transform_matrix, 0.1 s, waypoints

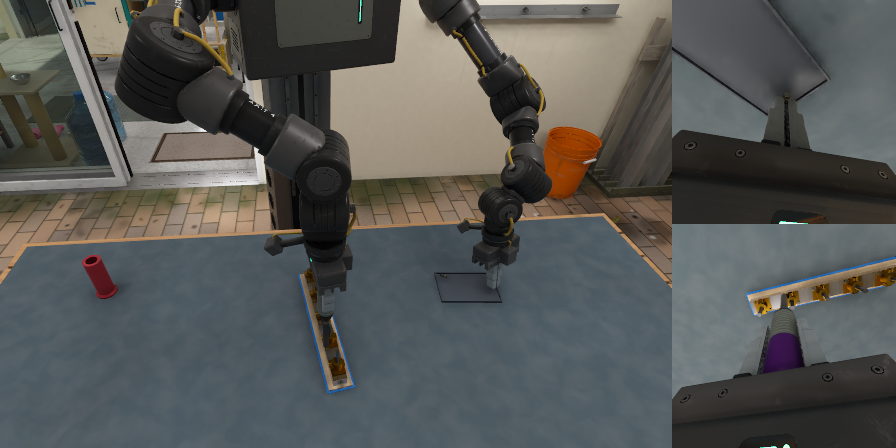R 537 -154 188, 0 0 -100, -99 13 1, 31. L 513 296 29, 22 5 -97, -21 98 1, 3. Camera 1005 -326 777, -71 29 -64, 37 93 1
right matrix: -0.128 -0.992 -0.005 0.537 -0.992 0.128 0.004 -0.154 -0.004 0.005 -1.000 0.188; gripper: 0.031
left matrix: -0.954 -0.209 0.217 0.513 -0.202 0.978 0.052 0.296 -0.223 0.006 -0.975 0.029; gripper: 0.003

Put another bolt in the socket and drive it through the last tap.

right matrix: -0.130 -0.992 -0.008 0.537 -0.992 0.130 -0.001 -0.155 0.002 0.008 -1.000 0.225; gripper: 0.000
left matrix: -0.978 0.026 0.208 0.510 0.031 0.999 0.019 0.281 -0.207 0.025 -0.978 0.042; gripper: 0.000
